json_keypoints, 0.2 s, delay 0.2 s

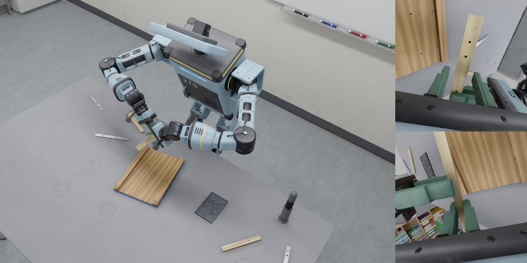R 435 -2 922, 0 71 -71, 0 -71 -71, 12. L 480 8 927, -1 -71 -71, 0 -71 71, 42. Base. Camera 1381 882 2212, -59 -40 -70, -61 79 7
{"right": {"points": [434.7, -86.8, 1006.5, 434.7, 9.2, 932.8, 434.5, -13.2, 910.4]}, "left": {"points": [481.5, 92.7, 1011.5, 480.4, -14.3, 948.9, 480.2, 29.6, 904.8]}, "base": [0.0, 0.0, 0.000]}

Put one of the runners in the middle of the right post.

{"right": {"points": [434.6, -86.9, 1006.5, 434.6, 5.1, 928.8, 434.5, -9.0, 914.6]}, "left": {"points": [481.7, 91.3, 1009.4, 480.7, -15.8, 946.9, 480.5, 28.1, 902.8]}, "base": [-0.1, 0.2, 0.000]}
